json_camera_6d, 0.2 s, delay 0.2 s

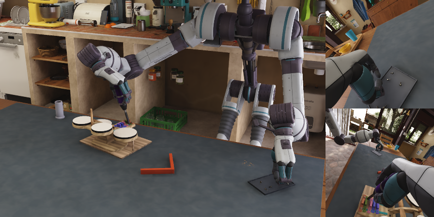R -183 -39 1724, 23 89 38, 71 11 -70, 25, tips 21 35 153, 34 78 154, 9 82 154. L 424 268 1394, -4 94 34, -4 -34 94, 0, tips 24 -45 133, 27 -72 135, 8 -54 93. Base. Camera 1547, 0 -93 -37
{"right": {"position": [-0.183, -0.039, 1.724], "rotation": [0.669, -0.434, 0.604, 0.705, 0.114, -0.700], "gripper": 0.025, "thumb": [0.021, 0.035, 0.153], "index": [0.034, 0.078, 0.154], "middle": [0.009, 0.082, 0.154]}, "left": {"position": [0.424, 0.268, 1.394], "rotation": [-0.998, -0.022, -0.051, -0.040, -0.340, 0.940], "gripper": 0.000, "thumb": [0.024, -0.045, 0.133], "index": [0.027, -0.072, 0.135], "middle": [0.008, -0.054, 0.093]}, "base": [0.000, 0.000, 0.000]}

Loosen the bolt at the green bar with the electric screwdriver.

{"right": {"position": [-0.183, -0.039, 1.724], "rotation": [0.670, -0.432, 0.604, 0.704, 0.112, -0.701], "gripper": 0.010, "thumb": [0.022, 0.057, 0.146], "index": [0.032, 0.070, 0.152], "middle": [0.008, 0.069, 0.149]}, "left": {"position": [0.424, 0.268, 1.393], "rotation": [-0.998, -0.022, -0.051, -0.040, -0.340, 0.940], "gripper": 0.000, "thumb": [0.024, -0.045, 0.133], "index": [0.027, -0.071, 0.135], "middle": [0.009, -0.055, 0.093]}, "base": [0.000, 0.000, 0.000]}
